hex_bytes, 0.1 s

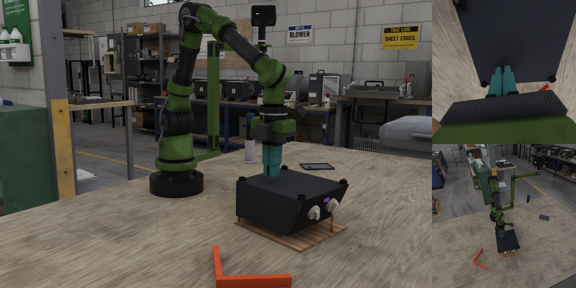R 130 237 855, 0 100 0, 72 0 -69, 6. Camera 378, 0 20 98, 100 0 0

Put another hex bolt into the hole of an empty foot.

7FF80983A800800800F21
